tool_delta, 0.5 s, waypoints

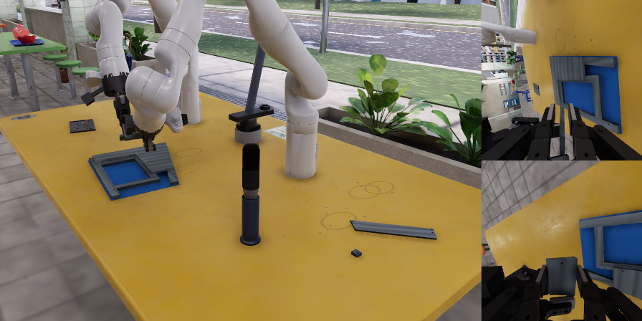R -301 354 1038, 22 88 -41, -30 46 83, 43. L -252 365 1041, -26 57 78, 17 82 -55, 20. Camera 536, 0 39 92, 100 0 0

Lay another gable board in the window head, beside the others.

R499501501500500500494 L532513430493501503509
